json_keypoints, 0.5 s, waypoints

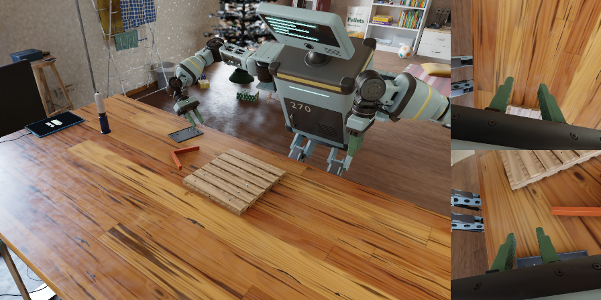R 327 -460 84, 9 75 -65, 98 -18 -6, 34. L 432 279 268, -1 -1 -100, 100 -4 -1, 41. Base. Camera 1392 498 818, -68 -51 -53, -60 80 1
{"right": {"points": [315.4, -550.2, 161.6, 300.2, -454.9, 85.4, 353.4, -464.5, 82.0]}, "left": {"points": [432.3, 280.0, 387.6, 462.4, 278.2, 267.4, 400.9, 280.6, 267.7]}, "base": [0.0, 0.0, 0.000]}

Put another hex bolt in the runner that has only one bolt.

{"right": {"points": [277.8, -596.6, 121.3, 284.9, -495.7, 51.4, 336.1, -513.4, 52.0]}, "left": {"points": [433.8, 280.6, 385.9, 463.3, 278.4, 265.6, 401.9, 281.2, 266.3]}, "base": [0.6, -0.4, 0.000]}
